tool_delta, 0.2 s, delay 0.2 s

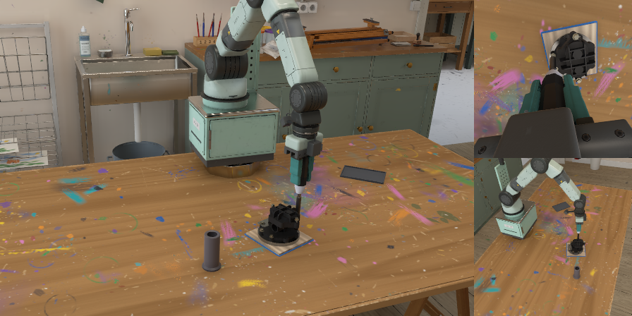R 192 599 1292, 0 100 0, -76 0 -65, 30. Camera 775, 1 39 92, 100 -4 0

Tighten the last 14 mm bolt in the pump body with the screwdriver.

R499502511500500500470
